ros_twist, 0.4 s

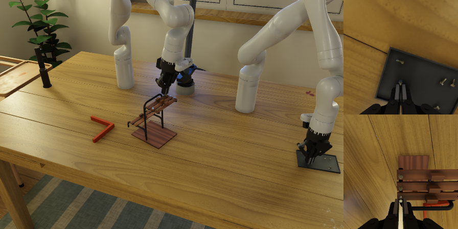R 366 38 214, -6 -21 -98, 95 -30 1, 6. L 366 627 28, 0 0 -100, -42 91 0, 2. Camera 1344 449 814, -77 -30 -57, -36 93 -1

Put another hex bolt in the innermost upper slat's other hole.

right_twist: {linear: {x: 0.001, y: -0.003, z: -0.005}, angular: {x: 0.05, y: 0.00, z: 0.00}}
right_gripper: {position: 0.000}
left_twist: {linear: {x: 0.000, y: 0.000, z: 0.000}, angular: {x: 0.00, y: 0.00, z: 0.00}}
left_gripper: {position: 0.000}
